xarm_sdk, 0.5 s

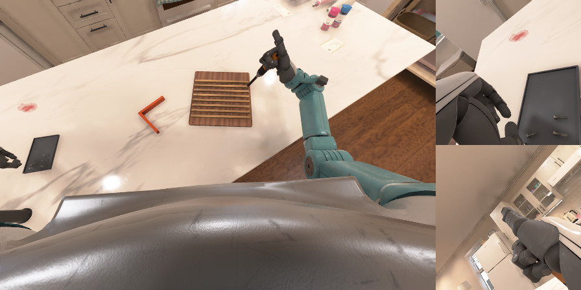R 515 -146 239, -30 94 15, 88 21 43, 0, tips 66 95 79, 22 38 60, 5 35 56. L 327 699 44, 0 -1 -100, -64 -77 0, 2, tips 18 -34 106, 18 -60 108, 7 -43 74. Base. Head -4 68. Camera 137 -4 547, 37 -3 -93, -7 -100 0
right.set_servo_cartesian([515.3, -146.1, 238.8, 70.4, -62.7, -144.5])
right.set_gripper_position(0)
right.move_thumb(65.6, 94.6, 79.4)
right.move_index(22.3, 37.8, 60.1)
right.move_middle(4.8, 35.4, 56.3)
left.set_servo_cartesian([326.9, 698.6, 44.4, 179.9, -0.5, -39.7])
left.set_gripper_position(17)
left.move_thumb(17.5, -34.4, 106.3)
left.move_index(18.1, -59.6, 108.0)
left.move_middle(6.6, -43.0, 74.2)
base.move(0.0, 0.0, 0.0)
head.move(-3.9, 68.0)

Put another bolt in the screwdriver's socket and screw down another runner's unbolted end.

right.set_servo_cartesian([514.9, -145.9, 238.0, 71.0, -62.7, -145.1])
right.move_thumb(63.5, 95.9, 79.0)
right.move_index(22.7, 39.9, 58.7)
right.move_middle(5.0, 39.0, 55.0)
left.set_servo_cartesian([321.3, 702.1, 42.1, 180.2, -0.2, -38.4])
left.move_thumb(18.3, -34.0, 106.3)
left.move_index(18.0, -59.5, 108.0)
left.move_middle(6.6, -43.1, 74.4)
base.move(-0.1, 0.2, 0.0)
